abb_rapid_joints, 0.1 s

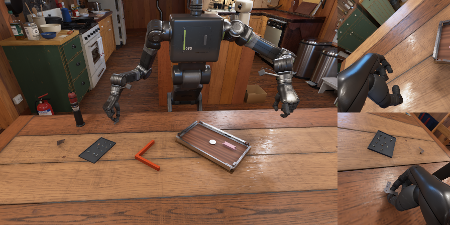R joints -28 15 37 121 29 -64 23, 268 -463 22, 15 18 -97, 76 -65 0, 0, tips 15 37 123, 16 56 124, 7 45 63, -10 43 56, -22 42 51. L joints 33 61 -33 113 46 -71 37, 473 328 163, 0 0 -100, -100 1 0, 19, tips 17 -23 106, 17 -71 107, 6 -44 74, -10 -40 66, -21 -39 59. Torso joints 320. Base. Camera 1195 -221 658, -84 5 -54, 6 100 0
T_ROB_R: MoveAbsJ [-27.7,14.8,37.4,121.1,28.6,-64.0,22.6], vmax, fine, tool0;
T_ROB_R: g_MoveTo 0.0;
T_ROB_R: Set_thumb [15.5,37.0,123.0];
T_ROB_R: Set_index [16.3,56.1,123.9];
T_ROB_R: Set_middle [6.6,45.2,62.8];
T_ROB_R: Set_ring [-10.3,42.6,56.0];
T_ROB_R: Set_little [-21.7,41.7,51.1];
T_ROB_L: MoveAbsJ [33.0,61.4,-32.9,112.8,46.4,-70.9,37.3], vmax, fine, tool0;
T_ROB_L: g_MoveTo 18.9;
T_ROB_L: Set_thumb [17.1,-23.3,106.3];
T_ROB_L: Set_index [16.8,-70.9,107.4];
T_ROB_L: Set_middle [6.0,-43.5,74.3];
T_ROB_L: Set_ring [-9.9,-40.4,65.7];
T_ROB_L: Set_little [-21.3,-39.2,59.5];
Set_torso [320.1];
Set_base [0.0,0.0,0.0];

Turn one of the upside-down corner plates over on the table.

T_ROB_R: MoveAbsJ [-25.4,15.8,32.3,123.7,16.4,-70.6,24.3], vmax, fine, tool0;
T_ROB_R: Set_thumb [16.0,42.2,121.5];
T_ROB_R: Set_index [17.2,50.6,121.9];
T_ROB_R: Set_middle [6.5,45.2,62.7];
T_ROB_R: Set_ring [-10.5,43.0,55.7];
T_ROB_R: Set_little [-21.3,41.7,51.3];
T_ROB_L: Set_thumb [17.4,-22.9,105.8];
T_ROB_L: Set_index [17.0,-71.2,107.4];
T_ROB_L: Set_middle [6.0,-43.6,74.4];
T_ROB_L: Set_ring [-9.9,-40.5,65.6];
T_ROB_L: Set_little [-21.4,-39.3,59.5];
Set_base [0.0,-0.1,0.0];
